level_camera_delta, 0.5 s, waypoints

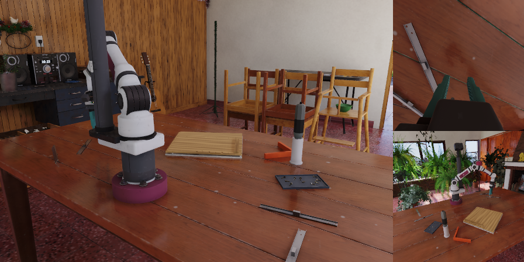R -424 379 1320, 6 99 -8, 97 -8 -25, 34. Camera 457, 0 28 96, 100 1 0

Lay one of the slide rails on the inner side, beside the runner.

R424512508508461508500
